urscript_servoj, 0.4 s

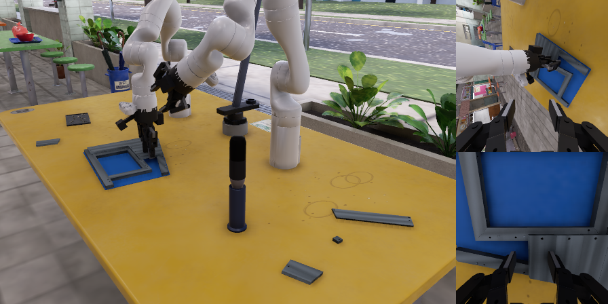R joints 57 45 15 95 -15 43 -43, 397 40 42, 0 -1 -100, -14 -99 1, 51. L joints -10 21 14 122 -61 74 -127, 425 206 256, 15 -81 -57, -9 56 -82, 54. Camera 914 1144 536, -56 -73 -39, -79 61 0
servoj([0.9973, 0.7824, 0.2643, 1.6542, -0.2666, 0.7482, -0.7441]) # right
rq_move(102) # right
servoj([-0.1812, 0.3627, 0.2469, 2.1239, -1.0703, 1.2950, -2.2157]) # left
rq_move(93) # left

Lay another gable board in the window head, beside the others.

servoj([1.0017, 0.7365, 0.2752, 1.6483, -0.2526, 0.7961, -0.7507]) # right
servoj([-0.1805, 0.3622, 0.2470, 2.1237, -1.0698, 1.2945, -2.2180]) # left
